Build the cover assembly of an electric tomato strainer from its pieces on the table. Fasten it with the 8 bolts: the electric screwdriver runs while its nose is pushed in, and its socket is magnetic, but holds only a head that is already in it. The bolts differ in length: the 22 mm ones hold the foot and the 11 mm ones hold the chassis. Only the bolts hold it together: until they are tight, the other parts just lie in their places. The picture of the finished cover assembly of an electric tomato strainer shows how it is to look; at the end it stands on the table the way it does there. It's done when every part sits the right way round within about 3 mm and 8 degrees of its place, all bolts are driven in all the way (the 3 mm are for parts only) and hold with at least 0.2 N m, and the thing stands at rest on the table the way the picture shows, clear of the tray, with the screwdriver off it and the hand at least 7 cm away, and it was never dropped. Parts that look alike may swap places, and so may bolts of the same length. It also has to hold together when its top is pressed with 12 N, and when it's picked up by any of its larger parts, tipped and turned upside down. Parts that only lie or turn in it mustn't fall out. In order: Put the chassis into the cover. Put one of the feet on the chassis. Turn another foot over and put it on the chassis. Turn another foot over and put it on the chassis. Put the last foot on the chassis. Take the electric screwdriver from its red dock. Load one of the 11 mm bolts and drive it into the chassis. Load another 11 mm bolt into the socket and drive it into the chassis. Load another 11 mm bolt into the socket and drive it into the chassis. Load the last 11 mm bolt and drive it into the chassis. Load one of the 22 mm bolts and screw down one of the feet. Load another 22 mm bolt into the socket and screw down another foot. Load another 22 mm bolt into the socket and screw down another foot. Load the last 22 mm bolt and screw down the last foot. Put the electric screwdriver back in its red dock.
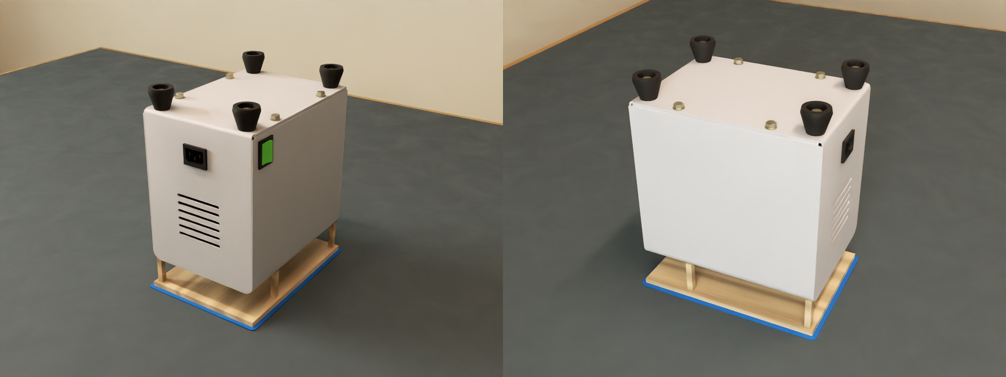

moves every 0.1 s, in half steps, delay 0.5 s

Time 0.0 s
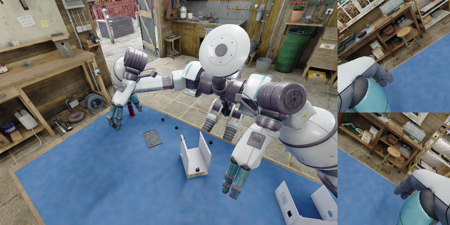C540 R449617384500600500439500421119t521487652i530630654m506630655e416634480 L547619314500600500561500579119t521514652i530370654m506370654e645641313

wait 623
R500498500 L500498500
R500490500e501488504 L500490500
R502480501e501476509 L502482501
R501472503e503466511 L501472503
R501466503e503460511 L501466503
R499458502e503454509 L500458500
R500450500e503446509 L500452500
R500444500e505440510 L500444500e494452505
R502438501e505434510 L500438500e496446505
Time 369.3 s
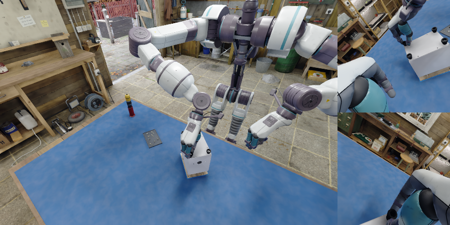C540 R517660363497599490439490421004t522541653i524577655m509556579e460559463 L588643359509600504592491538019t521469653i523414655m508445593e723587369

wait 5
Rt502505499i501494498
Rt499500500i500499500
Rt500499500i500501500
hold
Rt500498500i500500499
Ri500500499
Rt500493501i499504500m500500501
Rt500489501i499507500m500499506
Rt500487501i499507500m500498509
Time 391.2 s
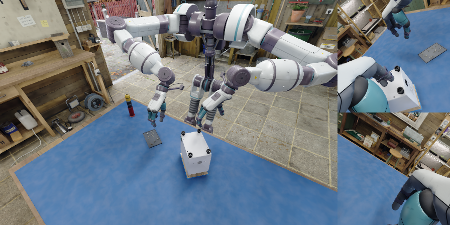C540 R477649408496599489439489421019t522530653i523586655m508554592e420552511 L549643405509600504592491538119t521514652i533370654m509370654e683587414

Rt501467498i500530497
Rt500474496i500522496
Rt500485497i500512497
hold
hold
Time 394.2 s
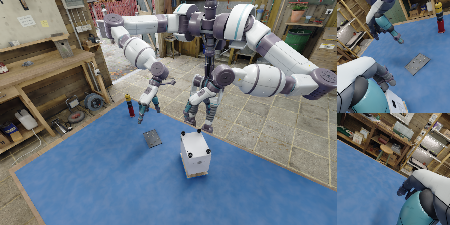C540 R463644418495599489431489428085t521486652i521630653m508554592e414550523 L531643416508600503598492516092t522499653i533388655m509386655e668602408

R429478551500516500500e489486574 L415504565501532503500t500490500i500506500m500506499e392528491
R431476552500514500500 L413504563501534503500t500499500i501500500m501500500
R434476557502514501500 L414502561501534503500i500498500m500498500
R431480558502516501500 L414504561501532503500
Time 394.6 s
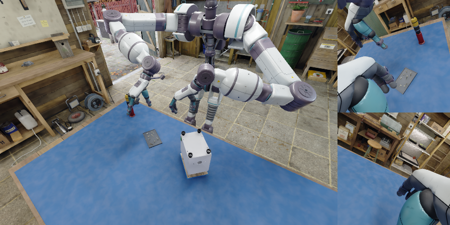C540 R449638430494599490424489436085t521486652i521630653m508554592e409547538 L513644429508600501599492490077t522491653i533393655m509394654e645614404

R426478556500516500500e497494577 L414500561501532503500t500503500
R424476554500516500500 L415500564501534503500i500499500
R428472551500516500500 L413500563501534503500
R432470550500516500500 L411498562501532504500
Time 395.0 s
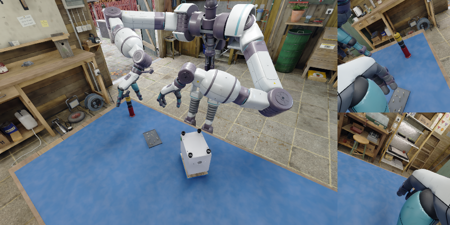C540 R433633441493599491417489445085t521486652i521630653m508554592e407544555 L494645443507600500594494466069t522486653i534397655m509397654e622620402

R432472550502514501500 L411502562501532503500
R433476552502514501500e508498561 L411504562501534503500
R431474554499516502500 L412502560501534503500
R430472556499516502500 L414498559501532503500
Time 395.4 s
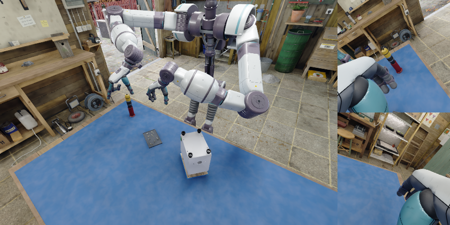C540 R416628455492599492410489457085t521486652i521630653m508554592e406544576 L474645458505600499580495441075t521490653i533394655m509394654e590624404

R432474556502516501500 L418498560501532503500
R433474554500516500500 L418496560501534504500
R430474549500516500500e512502548 L419498558501534504500
R428476549500514500500 L416502560501532503500e401466555
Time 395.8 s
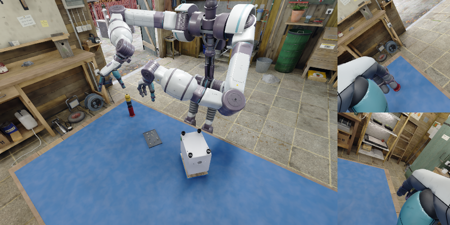C540 R401622466491599493406489467085t521486652i521630653m508554592e408544590 L454646472504600499563497422075t521490653i533394655m509394654e566622411

R428476551502514501500 L414504559501532503500e400438546
R431480552502516501500 L414510559499532504500e401414540
R437474547499514502500 L418510554499530504500e407406544
R450480541499512502500 L439520542501522503500e429426541
